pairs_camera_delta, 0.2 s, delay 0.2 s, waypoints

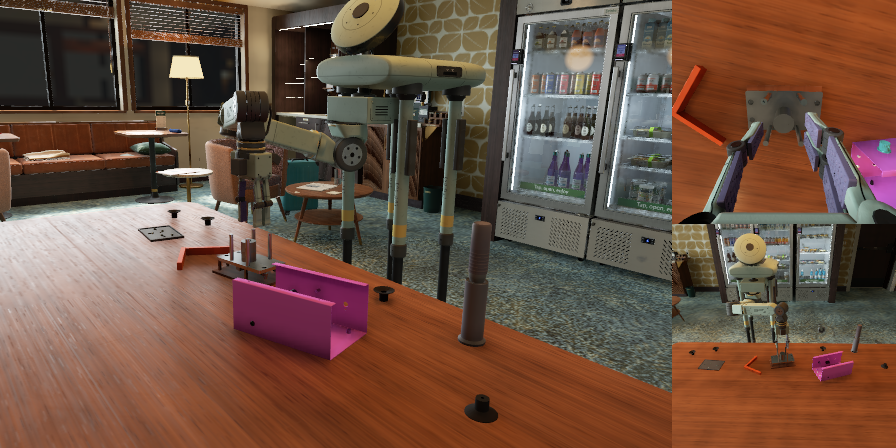R -193 -18 1213, -3 97 24, 77 17 -61, 52. Base. Camera 419, 2 -97 -24

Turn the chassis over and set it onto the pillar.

position x=+0 y=+0 z=+0 rotation rx=-0.1 ry=+0.2 rz=+0.0 grip=-1 | base forward=+0 left=+14 turn_left=+0.0
